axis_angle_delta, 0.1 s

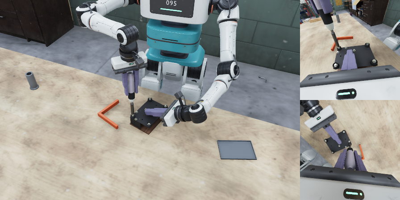R 519 -70 209, 0 -1 -100, 62 -78 1, 30. L 483 -8 67, -24 -86 -45, -96 27 -1, 0. Base. Camera 1271 244 918, -70 -22 -68, -29 96 -1

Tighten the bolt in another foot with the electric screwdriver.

right position: 0.1 0.0 -0.2; rotation: 0.88 0.33 -0.34 0.1; gripper: 0.0
left position: -0.1 0.2 -0.9; rotation: 0.99 0.15 -0.01 1.3
base: 0.0 0.0 0.0
